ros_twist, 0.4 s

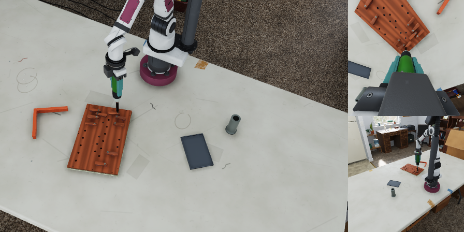R 305 -53 184, 1 -1 -100, -57 -82 0, 34. Camera 1062 356 1255, -56 -13 -82, -37 92 11

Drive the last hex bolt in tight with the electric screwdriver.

twist: {linear: {x: -0.001, y: 0.001, z: -0.017}, angular: {x: 0.00, y: 0.00, z: 0.00}}
gripper: {position: 0.000}
